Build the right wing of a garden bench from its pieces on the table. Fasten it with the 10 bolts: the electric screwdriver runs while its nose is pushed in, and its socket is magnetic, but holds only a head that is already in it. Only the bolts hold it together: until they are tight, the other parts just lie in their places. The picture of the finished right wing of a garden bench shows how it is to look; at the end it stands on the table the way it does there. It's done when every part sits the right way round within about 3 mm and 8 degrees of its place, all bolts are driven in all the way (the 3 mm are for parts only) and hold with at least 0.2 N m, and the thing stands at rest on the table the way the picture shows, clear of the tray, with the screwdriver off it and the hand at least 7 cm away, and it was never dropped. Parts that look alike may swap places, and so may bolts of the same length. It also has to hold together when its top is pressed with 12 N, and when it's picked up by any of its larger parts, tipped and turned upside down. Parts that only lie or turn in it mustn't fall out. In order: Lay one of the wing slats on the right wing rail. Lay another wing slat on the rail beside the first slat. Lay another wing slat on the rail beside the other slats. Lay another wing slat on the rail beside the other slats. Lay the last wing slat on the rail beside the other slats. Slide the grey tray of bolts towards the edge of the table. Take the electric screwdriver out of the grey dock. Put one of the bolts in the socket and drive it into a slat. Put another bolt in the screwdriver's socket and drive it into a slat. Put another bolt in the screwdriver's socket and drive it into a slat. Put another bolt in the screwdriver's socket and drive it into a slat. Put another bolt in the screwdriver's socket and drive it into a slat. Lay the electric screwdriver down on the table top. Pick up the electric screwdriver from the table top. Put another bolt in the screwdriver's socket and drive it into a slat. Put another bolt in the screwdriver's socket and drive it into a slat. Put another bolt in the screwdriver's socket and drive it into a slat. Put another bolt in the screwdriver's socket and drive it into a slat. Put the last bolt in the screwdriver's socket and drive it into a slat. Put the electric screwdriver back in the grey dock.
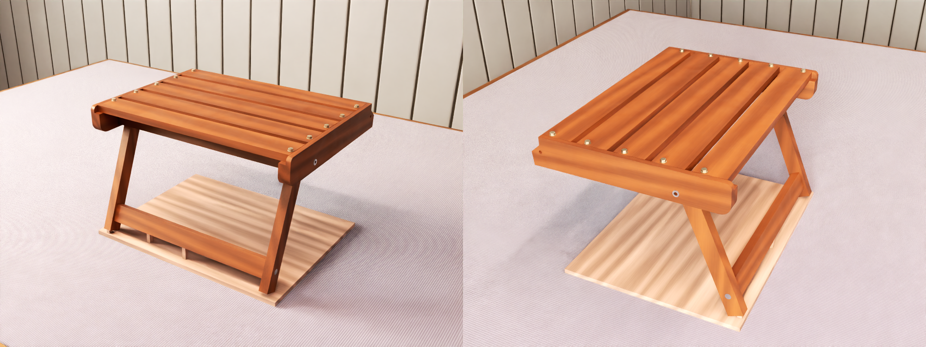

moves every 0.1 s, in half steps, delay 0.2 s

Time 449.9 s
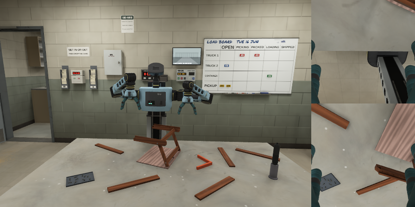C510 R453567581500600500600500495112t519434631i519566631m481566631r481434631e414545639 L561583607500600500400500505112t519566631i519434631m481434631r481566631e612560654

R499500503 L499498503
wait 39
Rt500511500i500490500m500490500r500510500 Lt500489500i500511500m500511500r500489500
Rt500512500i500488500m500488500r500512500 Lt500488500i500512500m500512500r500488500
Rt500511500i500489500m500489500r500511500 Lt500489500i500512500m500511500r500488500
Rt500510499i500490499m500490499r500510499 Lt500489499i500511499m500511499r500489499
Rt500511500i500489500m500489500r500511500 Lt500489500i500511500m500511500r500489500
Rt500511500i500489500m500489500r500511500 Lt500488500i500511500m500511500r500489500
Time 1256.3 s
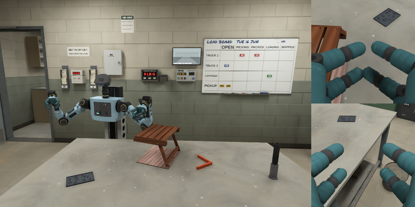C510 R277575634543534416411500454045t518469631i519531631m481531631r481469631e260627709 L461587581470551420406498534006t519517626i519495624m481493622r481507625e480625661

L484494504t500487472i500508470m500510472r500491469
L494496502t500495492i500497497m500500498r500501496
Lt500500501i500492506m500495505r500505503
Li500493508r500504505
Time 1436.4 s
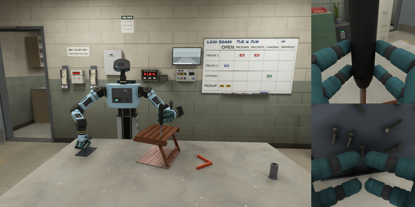C510 R359653585500600500463500407004t519490609i519510609m481510609r481490609e322590653 L509573528442502419419500558022t519520630i519481630m481481630r481520630e518586645

L505500491i501536480m501537478r501463478
Li501536479m501537477r501463478
Li501536479m501537477r501463478
Li501536479m501537477r501463478
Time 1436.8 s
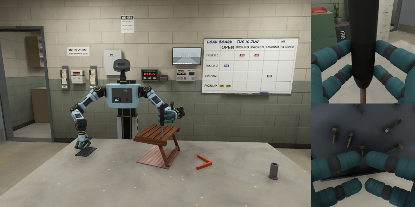C510 R359653585500600500463500407004t519490609i519510609m481510609r481490609e322590653 L510574526442502419419500558022t519520630i519481630m481481630r481520630e517583643

Li501536479m501537477r501463478
Li501536479m501537477r501463478
Li501536480m501537478r501463478
Li501536480m501537478r501463478
Li501536479m501537477r501463478
Li501536479m501537477r501463478
L499498503i501536479m501537477r501463478
Li501536479m501537477r501463478
L497500503i501536479m501537477r501463478
Li501536480m501537478r501463478
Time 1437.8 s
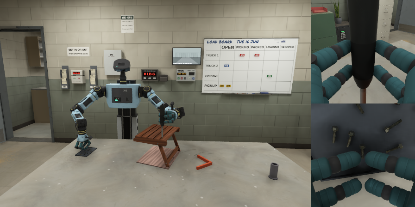C510 R359653585500600500463500407004t519490609i519510609m481510609r481490609e322590653 L510574526442502419419500558022t519520630i519481630m481481630r481520630e517583643

Li501536480m501537478r501463478
L497498503i501536479m501537477r501463478
Li501536479m501537477r501463478
L500500504i501536479m501537477r501463478
L500500504i501536479m501537477r501463478
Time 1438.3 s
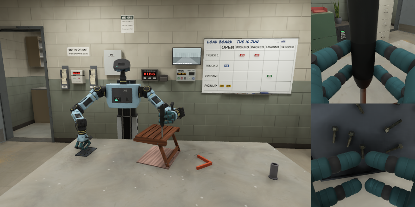C510 R359653585500600500463500407004t519490609i519510609m481510609r481490609e322590653 L510575525442502419419500558022t519520630i519481630m481481630r481520630e517584643

Li501536479m501537477r501463478
Li501536480m501537478r501463478
Li501536480m501537478r501463478
L497496503i501536479m501537477r501463478
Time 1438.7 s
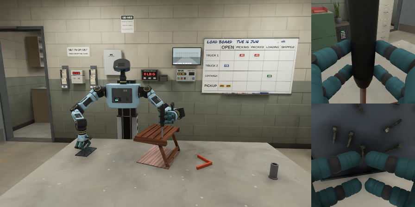C510 R359653585500600500463500407004t519490609i519510609m481510609r481490609e322590653 L510575526442502419419500558022t519520630i519481630m481481630r481520630e517584643

Li501536479m501537477r501463478
Li501536479m501537477r501463478
Li501536479m501537477r501463478
Li501536479m501537477r501463478
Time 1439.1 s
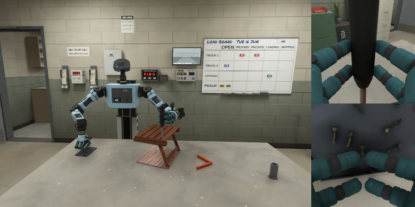C510 R359653585500600500463500407004t519490609i519510609m481510609r481490609e322590653 L510575526442502419419500558022t519520630i519481630m481481630r481520630e517584643

Li501536479m501537477r501463478
Li501536479m501537477r501463478
L499498503i501536479m501537477r501463478
Li501536480m501537478r501463478
L497500503i501536480m501537478r501463478
Li501536479m501537477r501463478
Li501536479m501537477r501463478
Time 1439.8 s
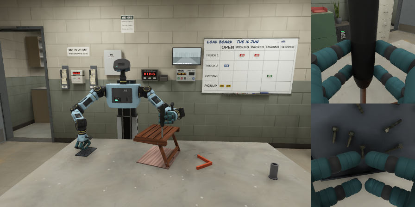C510 R359653585500600500463500407004t519490609i519510609m481510609r481490609e322590653 L510575526442502419419500558022t519520630i519481630m481481630r481520630e517584643

Li501536479m501537477r501463478
Li501536479m501537477r501463478
Li501536479m501537477r501463478
Li501536479m501537477r501463478
Li501536479m501537477r501463478
Li501536479m501537477r501463478
L497498503i501536479m501537477r501463478
L495498504i501536479m501537477r501463478
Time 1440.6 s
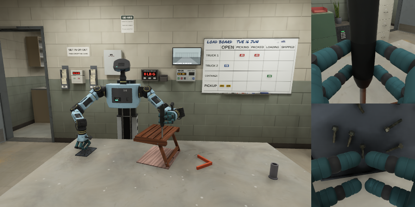C510 R359653585500600500463500407004t519490609i519510609m481510609r481490609e322590653 L510575526442502419419501558022t519520630i519481630m481481630r481520630e517584643

L494498502i501536479m501537477r501463478
L494498502i501536479m501537477r501463478
Li501536480m501537478r501463478
Li501536480m501537478r501463478
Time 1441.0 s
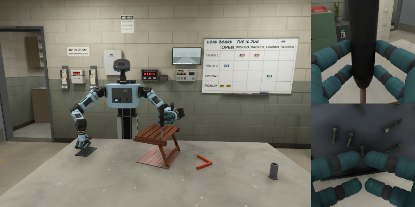C510 R359653585500600500463500407004t519490609i519510609m481510609r481490609e322590653 L510576525442502419419500558022t519520630i519481630m481481630r481520630e517584643

L500496506i501536479m501537477r501463478
Li501536479m501537477r501463478
Li501536479m501537477r501463478
L499498503i501536480m501537478r501463478
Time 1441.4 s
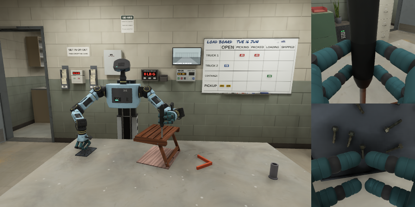C510 R359653585500600500463500407004t519490609i519510609m481510609r481490609e322590653 L510575526442502419419501558022t519520630i519481630m481481630r481520630e517584643

Li501536480m501537478r501463478
Li501536480m501537478r501463478
Li501536479m501537477r501463478
Li501536479m501537477r501463478
Li501536480m501537478r501463478
Li501536480m501537478r501463478
Li501536480m501537478r501463478
L498498505i501536479m501537477r501463478
L498500505i501536479m501537477r501463478
L497502503i501536480m501537478r501463478
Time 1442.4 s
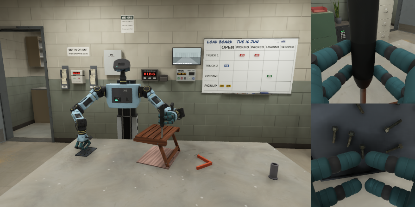C510 R359653585500600500463500407004t519490609i519510609m481510609r481490609e322590653 L510576526442502419419500558022t519520630i519481630m481481630r481520630e517584643

L497502503i501536480m501537478r501463478
L497504503i501536480m501537478r501463478
L500504504i501536479m501537477r501463478
L500504504i501536479m501537477r501463478
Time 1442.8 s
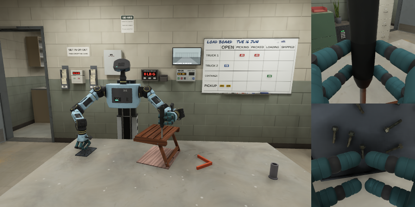C510 R359653585500600500463500407004t519490609i519510609m481510609r481490609e322590653 L510577526442502419419500558022t519520630i519481630m481481630r481520630e516584643

L499502503i501536480m501537478r501463478
L497502503i501536480m501537478r501463478
L497504503499500498500i501536480m501537478r501463478
Li501536479m501537477r501463478
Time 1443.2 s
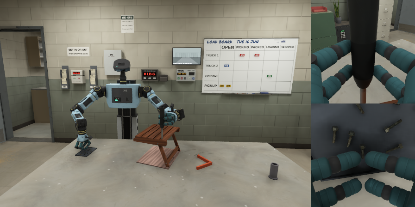C510 R359653585500600500463500407004t519490609i519510609m481510609r481490609e322590653 L510577526442501419419500558022t519520630i519481630m481481630r481520630e516585643

L499506503i501536479m501537477r501463478
L499508503500500500500i501536479m501537477r501463478
Li501536480m501537478r501463478
L499508503i501536480m501537478r501463478
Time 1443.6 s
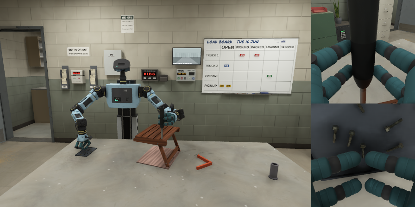C510 R359653585500600500463500407004t519490609i519510609m481510609r481490609e322590653 L510578526442501419419501558022t519520630i519481630m481481630r481520630e516585643

Li501536480m501537478r501463478
Li501536479m501537477r501463478
L498506501i501536479m501537477r501463478
Li501536479m501537477r501463478
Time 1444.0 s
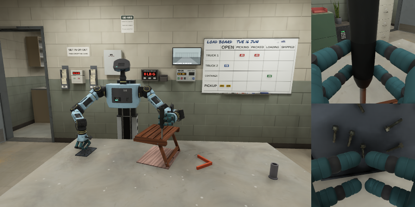C510 R359653585500600500463500407004t519490609i519510609m481510609r481490609e322590653 L510578526442501419419501558022t519520630i519481630m481481630r481520630e516585643

Li501536480m501537478r501463478
Li501536480m501537478r501463478
L499506503i501536479m501537477r501463478
Li501536479m501537477r501463478
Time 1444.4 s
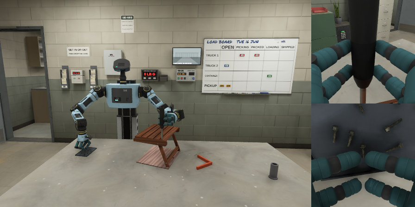C510 R359653585500600500463500407004t519490609i519510609m481510609r481490609e322590653 L510578526442501419419501558022t519520630i519481630m481481630r481520630e516585643

Li501536479m501537477r501463478
Li501536479m501537477r501463478
L498508501i501536479m501537477r501463478
Li501536479m501537477r501463478
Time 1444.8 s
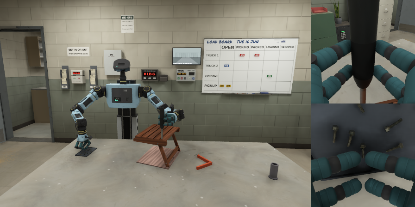C510 R359653585500600500463500407004t519490609i519510609m481510609r481490609e322590653 L510578526442501419419501558022t519520630i519481630m481481630r481520630e516585643

Li501536479m501537477r501463478
Li501536479m501537477r501463478
Li501536479m501537477r501463478
Li501536479m501537477r501463478
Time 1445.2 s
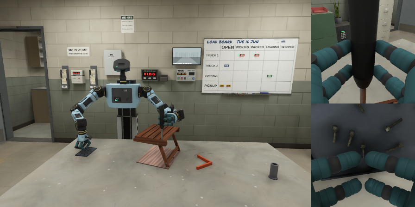C510 R358653585500600500463500407004t519490609i519510609m481510609r481490609e322590653 L510579526442501419419501558022t519520630i519481630m481481630r481520630e516585643

Li501536479m501537477r501463478
Li501536479m501537477r501463478
Li501536479m501537477r501463478
Li501536479m501537477r501463478
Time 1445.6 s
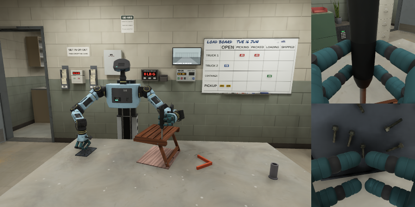C510 R359653585500600500463500407004t519490609i519510609m481510609r481490609e322590653 L510579526442501419419501558022t519520630i519481630m481481630r481520630e516585643

L501506502i501536479m501537477r501463478
Li501536479m501537477r501463478
Li501536479m501537477r501463478
L498506501i501536480m501537478r501463478
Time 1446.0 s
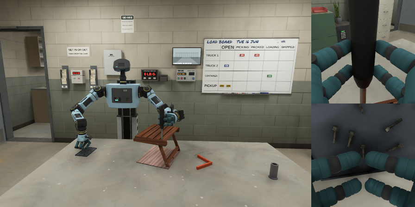C510 R359653585500600500463500407004t519490609i519510609m481510609r481490609e322590653 L510579526442501419419501558022t519520630i519481630m481481630r481520630e516585642

Li501536480m501537478r501463478
L499508503i501536479m501537478r501463478
Li501536479m501537477r501463478
Li501536479m501537477r501463478
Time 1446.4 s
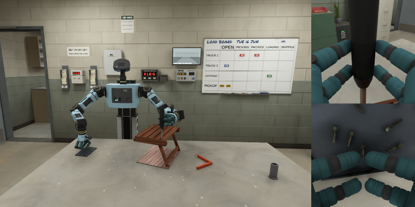C510 R358653585500600500463500407004t519490609i519510609m481510609r481490609e322590653 L510579526442501419419501558022t519520630i519481630m481481630r481520630e516585642

Li501536479m501537477r501463478
Li501536480m501537478r501463478
Li501536480m501537478r501463478
Li501536479m501537477r501463478
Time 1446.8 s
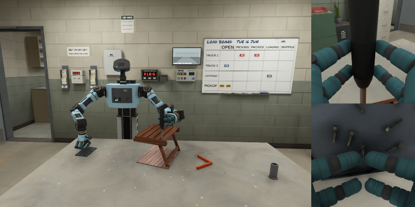C510 R358653585500600500463500407004t519490609i519510609m481510609r481490609e322590653 L510579526442501419419501558022t519520630i519481630m481481630r481520630e516585643

Li501536479m501537477r501463478
L498508501i501536479m501537477r501463478
Li501536480m501537478r501463478
Li501536480m501537478r501463478
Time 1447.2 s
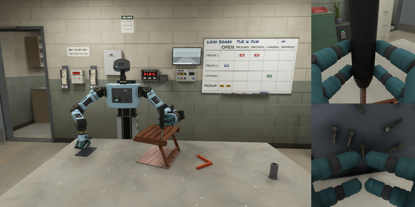C510 R359653585500600500463500407004t519490609i519510609m481510609r481490609e322590653 L510579526442501419419501558022t519520630i519481630m481481630r481520630e516585643

Li501536479m501537478r501463478
Li501536479m501537477r501463478
Li501536479m501537477r501463478
Li501536480m501537478r501463478
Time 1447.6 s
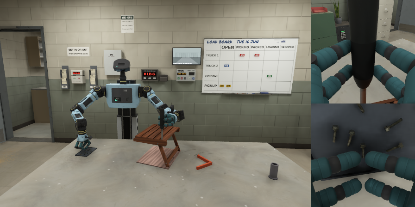C510 R358653585500600500463500407004t519490609i519510609m481510609r481490609e322590653 L510579526442501419419501558022t519520630i519481630m481481630r481520630e515585642

Li501536480m501537478r501463478
L499506503i501536479m501537478r501463478
Li501536479m501537478r501463478
Li501536479m501537477r501463478
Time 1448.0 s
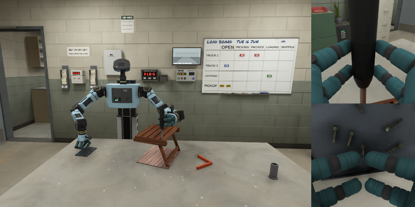C510 R359653585500600500463500407004t519490609i519510609m481510609r481490609e322590653 L510579526442501419419501558022t519520630i519481630m481481630r481520630e515585642

Li501536479m501537477r501463478
L498508501i501536480m501537478r501463478
Li501536480m501537478r501463478
Li501536479m501537478r501463478
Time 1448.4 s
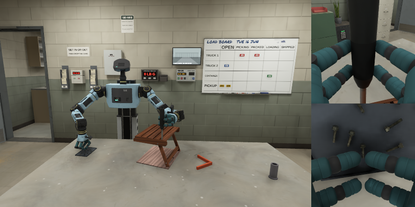C510 R359653585500600500463500407004t519490609i519510609m481510609r481490609e322590653 L510579526442501419419501558022t519520630i519481630m481481630r481520630e515585643

Li501536479m501537478r501463478
Li501536479m501537477r501463478
Li501536479m501537477r501463478
L499506503i501536480m501537478r501463478
